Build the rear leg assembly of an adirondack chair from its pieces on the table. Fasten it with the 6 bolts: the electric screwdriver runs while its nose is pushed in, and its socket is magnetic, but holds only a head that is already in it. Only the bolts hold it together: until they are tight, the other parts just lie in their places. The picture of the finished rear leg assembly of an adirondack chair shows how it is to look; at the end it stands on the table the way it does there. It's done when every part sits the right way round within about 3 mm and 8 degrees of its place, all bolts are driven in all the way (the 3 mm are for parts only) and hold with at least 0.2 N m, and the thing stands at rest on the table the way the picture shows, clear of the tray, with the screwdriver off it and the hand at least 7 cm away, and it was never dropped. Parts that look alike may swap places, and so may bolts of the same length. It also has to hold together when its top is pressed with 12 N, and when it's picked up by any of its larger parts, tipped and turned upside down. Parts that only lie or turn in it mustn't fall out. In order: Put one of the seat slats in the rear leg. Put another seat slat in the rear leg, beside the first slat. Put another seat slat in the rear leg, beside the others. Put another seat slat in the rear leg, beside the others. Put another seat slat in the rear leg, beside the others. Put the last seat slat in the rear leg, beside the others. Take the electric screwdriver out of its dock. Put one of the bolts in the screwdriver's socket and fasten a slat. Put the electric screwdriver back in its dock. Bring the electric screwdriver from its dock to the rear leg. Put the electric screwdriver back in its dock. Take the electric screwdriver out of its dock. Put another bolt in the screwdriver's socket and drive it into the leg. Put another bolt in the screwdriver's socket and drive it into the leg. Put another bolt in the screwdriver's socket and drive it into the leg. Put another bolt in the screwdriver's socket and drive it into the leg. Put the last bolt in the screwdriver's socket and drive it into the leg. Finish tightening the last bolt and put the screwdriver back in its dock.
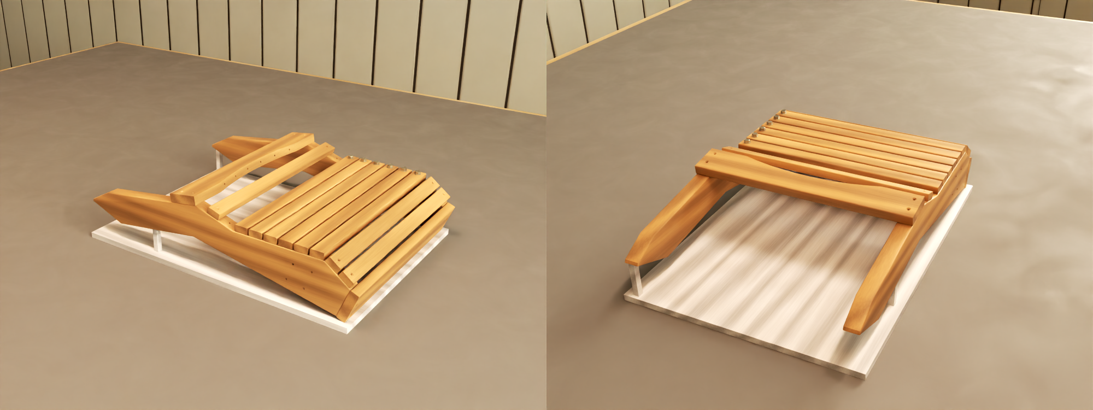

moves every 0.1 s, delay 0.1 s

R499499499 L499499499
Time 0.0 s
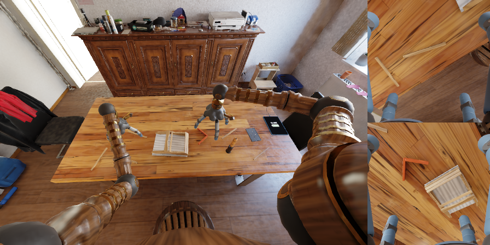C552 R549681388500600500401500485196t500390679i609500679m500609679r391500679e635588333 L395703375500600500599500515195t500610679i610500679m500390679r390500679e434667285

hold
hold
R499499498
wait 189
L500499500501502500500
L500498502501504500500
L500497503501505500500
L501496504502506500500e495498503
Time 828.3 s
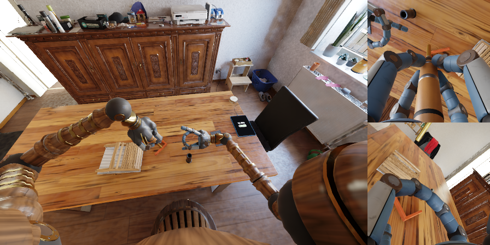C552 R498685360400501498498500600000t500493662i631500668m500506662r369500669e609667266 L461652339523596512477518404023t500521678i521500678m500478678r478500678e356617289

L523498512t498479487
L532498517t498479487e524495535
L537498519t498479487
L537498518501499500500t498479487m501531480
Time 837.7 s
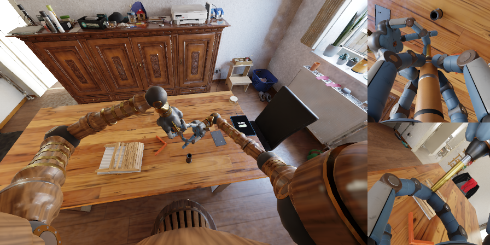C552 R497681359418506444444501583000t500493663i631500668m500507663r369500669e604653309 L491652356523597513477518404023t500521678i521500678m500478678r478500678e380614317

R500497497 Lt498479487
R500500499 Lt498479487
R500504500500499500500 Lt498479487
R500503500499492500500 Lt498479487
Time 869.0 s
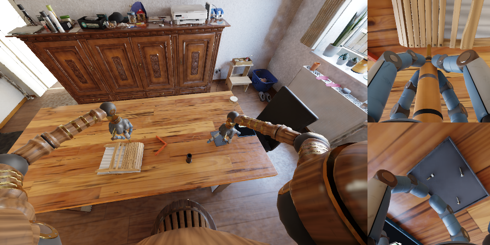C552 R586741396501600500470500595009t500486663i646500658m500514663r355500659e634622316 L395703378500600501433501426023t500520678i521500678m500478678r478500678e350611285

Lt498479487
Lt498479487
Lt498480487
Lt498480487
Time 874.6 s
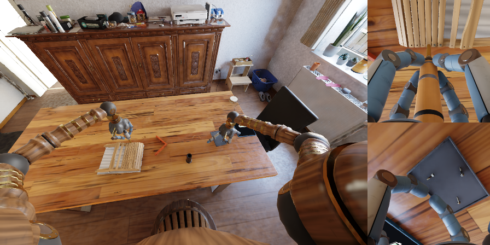C552 R586741396501600500470500595009t500486663i646500658m500514663r355500659e634622316 L395703379500600501433501426027t500523678i523500678m500476679r476500678e351611286

Lm500502499
hold
Lt500499499r502500499
Li499500499
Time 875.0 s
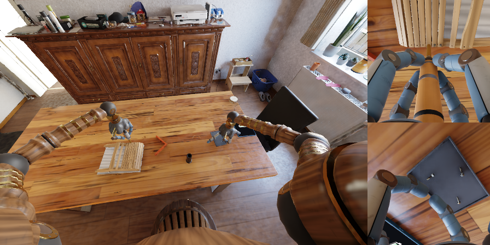C552 R586741396501600500470500595009t500486663i646500658m500514663r355500659e634622316 L395703379501600501433501426027t500523678i523500678m500476679r476500678e350611286

hold
hold
Li498499499
hold
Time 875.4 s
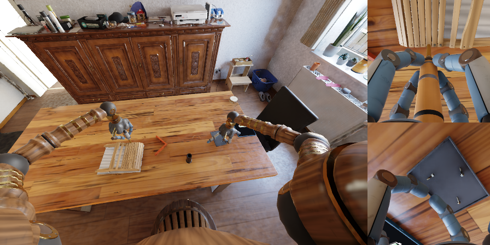C552 R586741396501600500470500595009t500486663i646500658m500514663r355500659e634622316 L395703379501600501433501426027t500523678i523500678m500476679r476500678e350611286

hold
Li498500500
Lt500498499i496500498m500506497r504500498
Lt500494497i490500495m500512494r511500495
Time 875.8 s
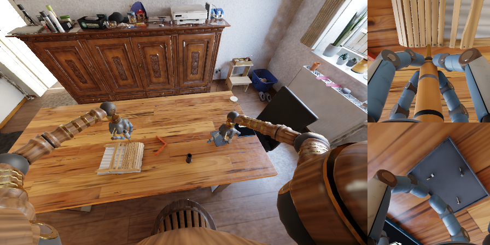C552 R586741396501600500470500595009t500486663i646500658m500514663r355500659e634622316 L395703379501600501433501426027t500523678i523500678m500476679r476500678e350611286

Lt500489494i483500491m500519490r517500491
Lr517500491
L500501498
L500502498
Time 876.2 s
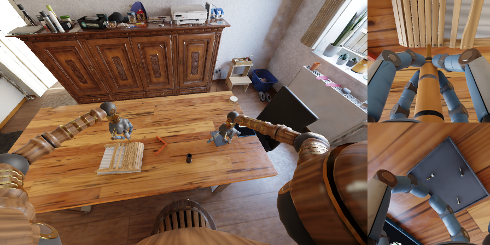C552 R586741396501600500470501595009t500486663i646500658m500514663r355500659e634622316 L395704379501600501433501426025t500522677i521500677m500478678r477500678e350611286

L500504498
L499505498e502500505
L499506498
L500506498
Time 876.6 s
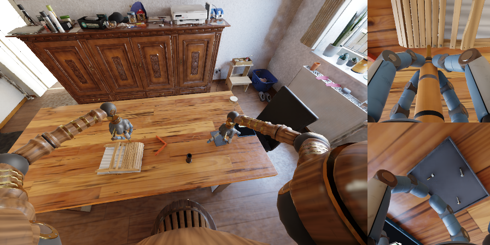C552 R586741396501600500470500595009t500486663i646500658m500514663r355500659e634622317 L395704379501600501433501426024t500522677i521500677m499478678r477500677e350611286

L500507498
L500508498
hold
L500509498
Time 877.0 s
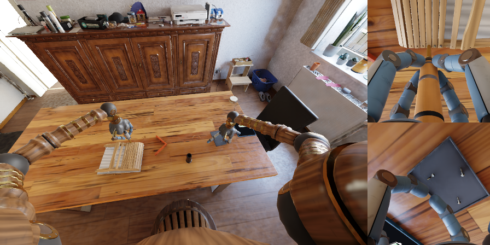C552 R586741396501600500470500595009t500486663i646500658m500514663r355500659e633622317 L395705379500600501433501426024t500522677i521500677m499478678r477501677e350611286

L499509499
L499510499
hold
L500511498
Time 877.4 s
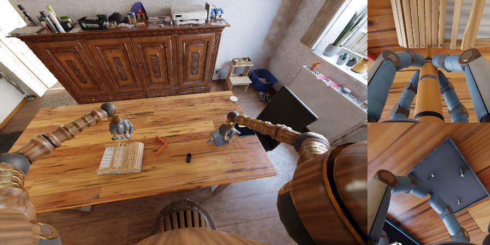C552 R586741397501600500470500595009t500486663i646500658m500514663r355500659e633622317 L394705380500600501433501426024t500522677i521500677m500478678r477501677e350611287

L500512498
hold
L499513497
hold
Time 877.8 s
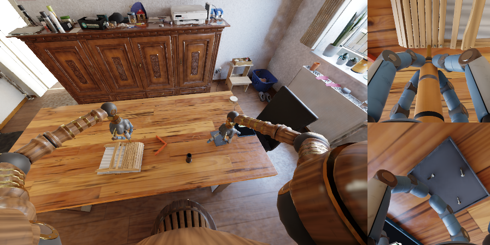C552 R586741397501600500470500595009t500486663i646500658m500514663r355500659e633622317 L394705380500600501433501426024t500522677i521500677m500478678r477501677e350612287

L499514497
hold
L499515498
hold
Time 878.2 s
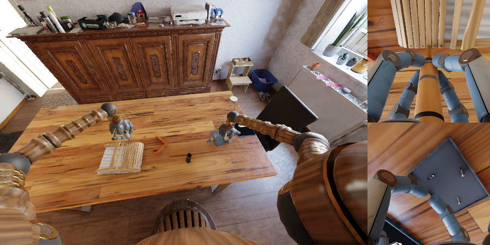C552 R586741397501600500470500595009t500486663i646500658m500514663r355500659e633622318 L394705380500600501433501426024t500522677i521500677m500478678r477501677e350612287

L499516497
hold
L499516498
hold
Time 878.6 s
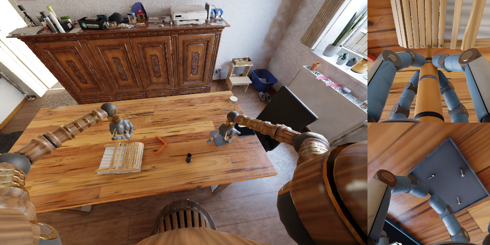C552 R586741397501600500470500595009t500486663i646500658m500514663r355500659e633622318 L394705380501600501433501426024t500522677i521500677m500478678r477501677e350612287

hold
hold
hold
hold
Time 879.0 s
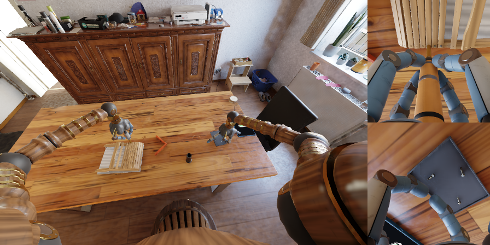C552 R586741397501600500470500595009t500486663i646500658m500514663r355500659e633622318 L394705380501600501433501426024t500522677i521500677m500478678r477501677e351612288

hold
L499515497
hold
L499516497
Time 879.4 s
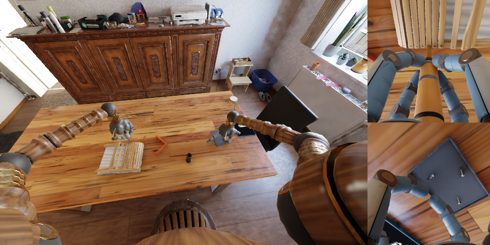C552 R586741397501600500470500595009t500486663i646500658m500514663r355500659e633622318 L394706380501600501433501426024t500522677i521500677m500478678r477501677e351612288

hold
hold
hold
hold
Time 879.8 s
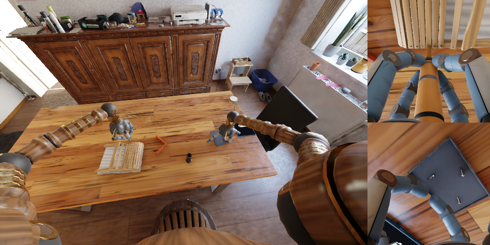C552 R586740397501600500470500595009t500486663i646500658m500514663r355500659e633622318 L394706380501600501433501426024t500522677i521500677m500478678r477501677e351612288

hold
L499516498
hold
hold
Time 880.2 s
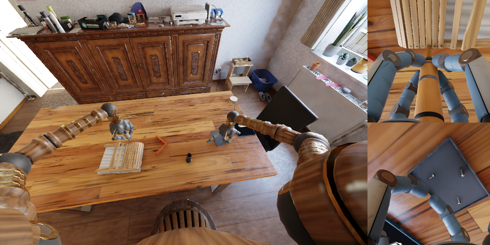C552 R586740397501600500470500595009t500486663i646500658m500514663r355500659e633622318 L394706380501600501433501426024t500522677i521500677m500478678r478501677e351612288

L499512497
L499502497
L499495497
L500495498i486512492m511515492r513490493
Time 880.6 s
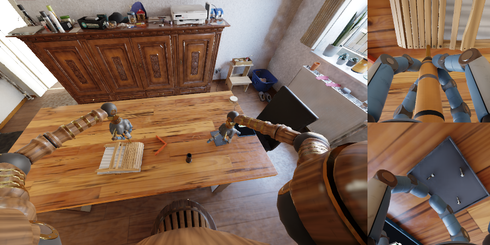C552 R586740396501600500470501595009t500486663i646500658m500514663r355500659e633622317 L394705379500600501434500425021t500522677i520487676m489482676r482510675e351612287

Lt500489495i486518493m513510495r509491496
hold
Lt500488494i483515491m508510495r508495496
Li481513490
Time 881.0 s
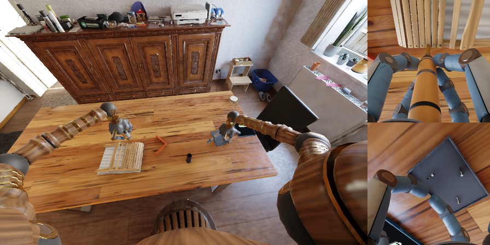C552 R586740396501600500470500595009t500486663i646500658m500514663r355500659e634622316 L395704379500600501433501425021t500523678i524490678m494483676r483505675e350611285

Lm506510495r507497496
Li481513490r507498496
hold
Lm506509495r506499497
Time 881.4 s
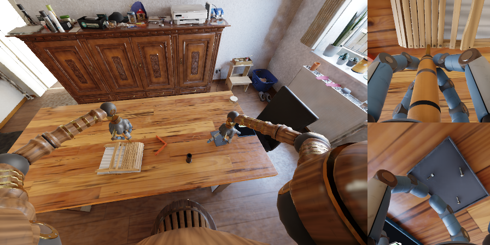C552 R586740396501600500470501595009t500486663i646500658m500514663r355500659e634622316 L395704379500600501433501426021t500523678i524490678m494483676r483506675e351611286

Lt501488493i480513489
Lt501487493m506508495
Lt501487493m506508496r506499497
Lt501487493
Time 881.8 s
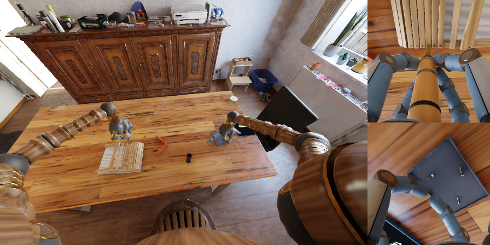C552 R586740396501600500470500595009t500486663i646500658m500514663r355500659e634622316 L395704379501600501433501426021t500523678i524490678m494483676r483506675e351611286

Lt501487493m505507496r505500497
Lt501487493
Lt501487493i480514489m505506497
Lt501487493r505500498
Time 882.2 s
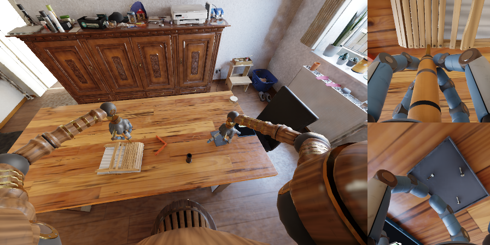C552 R586740396501600500470500595009t500486663i646500658m500514663r355500659e634622316 L395704379501600501433501426021t500523678i524490678m494483676r483507675e351611286

Lt502487493
Lt502487493m505505498r504500498
Lt502487493i479514489r504501498
Lt502487493
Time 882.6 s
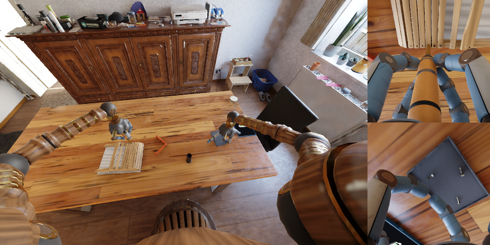C552 R586740396501600500470500595009t500486663i646500658m500514663r355500659e634622316 L395704379501600501433501426021t500523678i524490678m494483676r483507675e351612286

Lt502486493
Lt502486493m505504498r504500498
Lt502486492i479515488
Lt502486492
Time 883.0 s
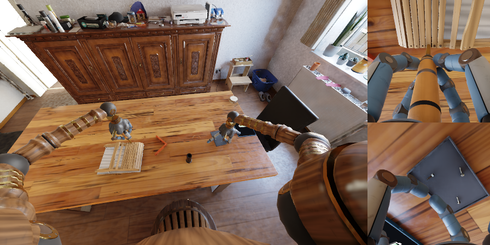C552 R586740396501600500470500595009t500486663i646500658m500514663r355500659e634622316 L395704379501600501433501426021t500523678i523490678m494483676r483507675e351612286

Lt502486492
Lt502487492
Lt502487492m504504498
Lt502486493
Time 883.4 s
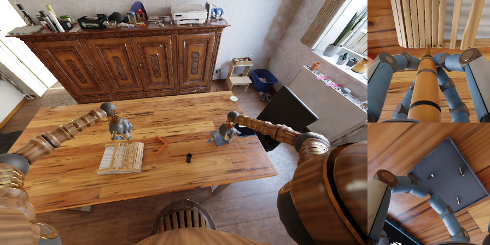C552 R586740396501600500470500595009t500486663i646500658m500514663r355500659e634622316 L395704379501600501433501426021t500523678i523491678m494483676r483507675e351611286

Lt502486493m504503499
Lt502486493
Lt502486493
Lt502486493
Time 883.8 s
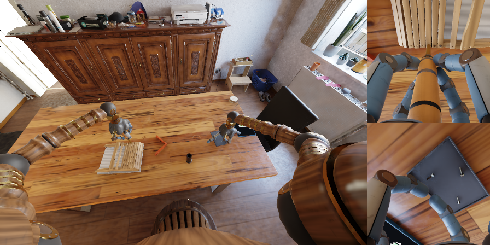C552 R586740396501600500470500595009t500486663i646500658m500514663r355500659e634622316 L395704379501600501433501426021t500523678i523491677m493483676r483507675e351612286

Lt502486493
Lt502486492
Lt502486493
Lt502486493
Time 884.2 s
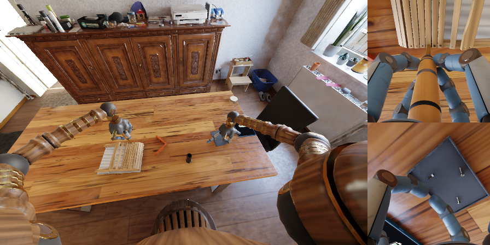C552 R586740396501600500470500595009t500486663i646500658m500514663r355500659e634622316 L395704379501600501433501426021t500523678i523491677m493483676r483507675e351612286

Lt502486493
Lt502486492
Lt502486492
Lt502486492
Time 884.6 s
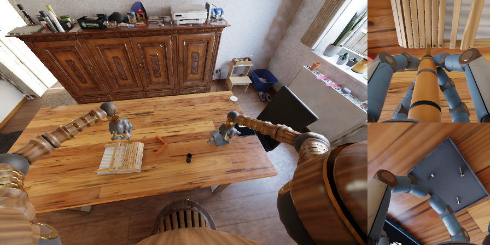C552 R586740396501600500470500595009t500486663i646500658m500514663r355500659e634622316 L395704379501600501433501426021t500523678i523490677m493483676r483507675e351612286

Lt502486493
Lt502486493m504503499
Lt502486493
Lt502486492
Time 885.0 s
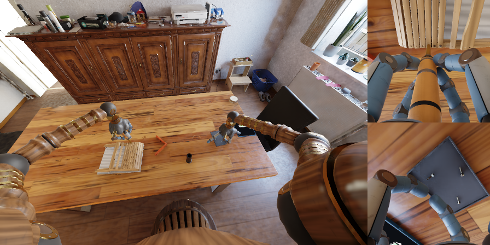C552 R586740396501600500470500595009t500486663i646500658m500514663r355500659e634622316 L395704379501600501433501426021t500523678i523491677m493483676r483507675e351612286

Lt502486492
Lt502486492m504502499
Lt502486493
Lt502486493
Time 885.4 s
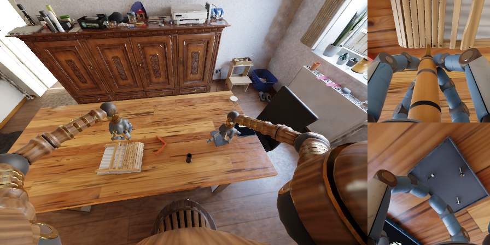C552 R586740396501600500470500595009t500486663i646500658m500514663r355500659e634622316 L395704379501600501433501426021t500523678i523490677m493483676r483507675e351612286

Lt502486493
Lt502486492
Lt502486492
L500499499t502486492
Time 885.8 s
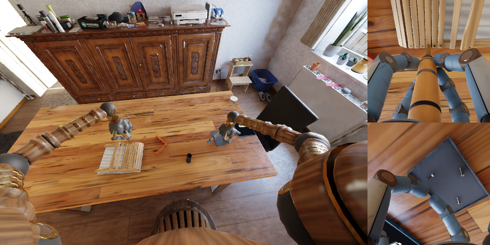C552 R586740396501600500470500595009t500486663i646500658m500514663r355500659e634622316 L395704379501600501433501426021t500523678i523490677m494482676r483507675e351612286

L500498499t502486493
L499497500t502486493
L498497502t502486493
L498497502t502486492e502495506
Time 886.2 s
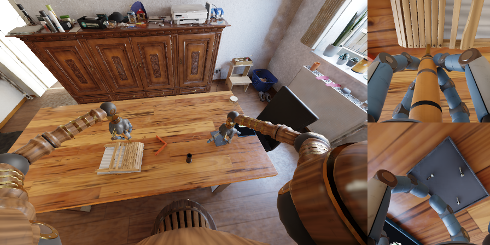C552 R586740396501600500470501595009t500486663i646500658m500514663r355500659e634622316 L395704379501600501433501426022t500524678i523491678m494482676r483507675e351611286

Lt502487492i479512488
Lt501493497i490504496m501501500r502500499
Lt500500501i500500501m499500500r500500499
Lt500501500i501500500m500499500r499500500
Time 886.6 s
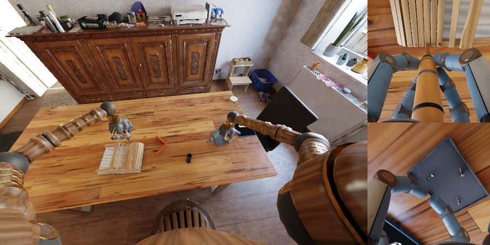C552 R586741396501600500470501595009t500486663i646500658m500514663r355500659e634622316 L394704379501600501433501426023t500524679i523490678m494482677r482507676e351611286

Lt500501500i502501500m500498500r498500500
Lt500502499i502501499m501497500r498500500
Lt500503499i503501499m500496500r497500500
Lt500507500i507505500m503490501r491497502
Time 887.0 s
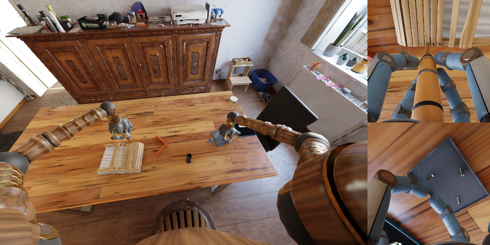C552 R586741396501600500470500595009t500486663i646500658m500514663r355500659e634622316 L394704380500600501433501426028t500527679i526490678m494480677r480507676e351610286

Lt500505500i506507501m504490501r490495502
Li504507501m505491501r491495502
Li502505501m503495501r494496502
L501499497
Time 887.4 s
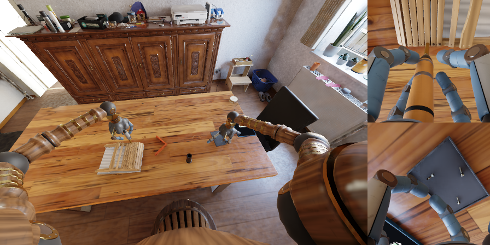C552 R586741396501600500470500595009t500486663i646500658m500514663r355500659e634622316 L394704379500600501433501426044t500532679i532498678m498469678r470502678e351610286

L502499495m501499501
L502499495
hold
L500501499
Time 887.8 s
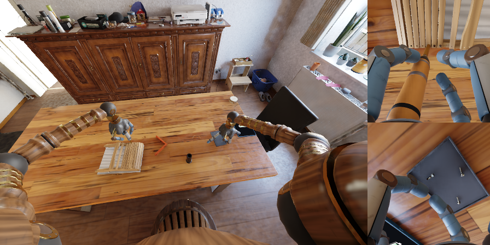C552 R586741396501600500470500595009t500486663i646500658m500514663r355500659e634622316 L395704378500600501433501426045t500532679i533499679m500467679r468501679e350611286

L500503500
hold
L500500499
Lt500497500i497501500m500503500r503499500
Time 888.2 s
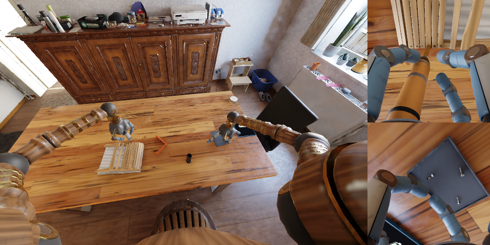C552 R586741396501600500470501595009t500486663i646500658m500514663r355500659e634622316 L395705378501600500433501426045t500532679i533499679m500467679r468501679e351611286

Lt500496500i495501500m500505500r505499500
Lt500496500i495500500m500505500r505500500
Lt500496500i500500499m501500500r505500500
L500500499t500496500i501499499r505500500
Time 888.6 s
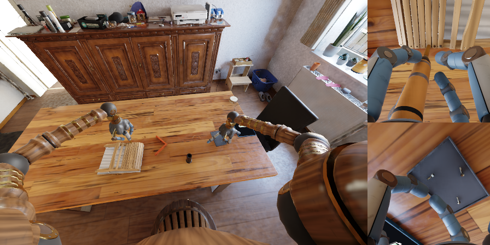C552 R586741396501600500470500595009t500486663i646500658m500514663r355500659e634622316 L395705378501600501433501426038t500528679i530501680m499470679r472500679e351611286

Lt500496500r505500499
Lt500496500r506500500
Lt500496500r505500500
Lt500496500r505500500
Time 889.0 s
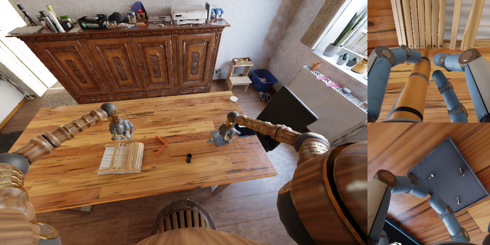C552 R586741396501600500470501595009t500486663i646500658m500514663r355500659e634622316 L395705378501600501433501426034t500523679i531500679m500469679r478500679e351611286

Lt500496500r506500500
Lt500496500r505500500
Lt500495500r506500500
Lt500495500r506500499
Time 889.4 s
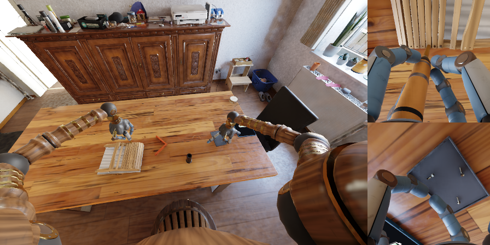C552 R586741396501600500470500595009t500486663i646500658m500514663r355500659e634622316 L395705378500600501433501426029t500518679i531500679m500469679r484500679e351611286

Lt500495500r506500499
Lt500495500r501500499
Lt500498498i496500498m500505498r505500497
Lt500494496i488501495m500513495r512500493
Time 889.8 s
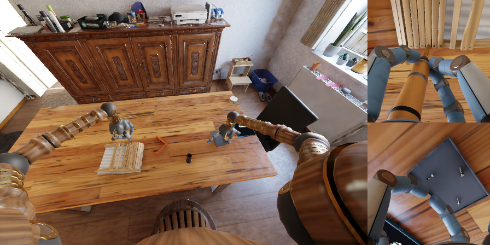C552 R586741396501600500470500595009t500486663i646500658m500514663r355500659e634622316 L395705378500600501433501426025t500513679i532500679m500469679r487500680e351611286

Lt500490493i482501492m500520491r519500489
Lt500488493i481500491m500520490r520500488
Lt500489493
Lm500518491
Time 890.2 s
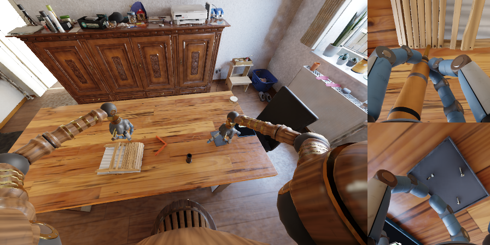C552 R586741396501600500470501595009t500486663i646500658m500514663r355500659e634622316 L395705378501600501433501426021t500512678i530501678m500471678r489500678e351611286

hold
hold
hold
hold
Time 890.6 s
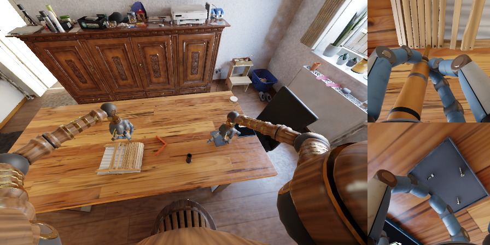C552 R586741396501600500470500595009t500486663i646500658m500514663r355500659e634622316 L395705378501600501433501426021t500512677i530501678m500471678r489500678e351611286

Li482499492
Lt500490494
Lr518500489
hold
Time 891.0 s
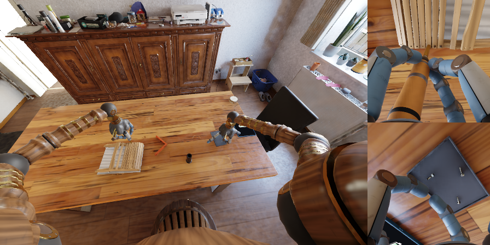C552 R586741396501600500470501595009t500486663i646500658m500514663r355500659e634622316 L395705378501600501433501426021t500512677i530500678m500471678r489500678e351611286

hold
Li482498491m501518491
hold
hold
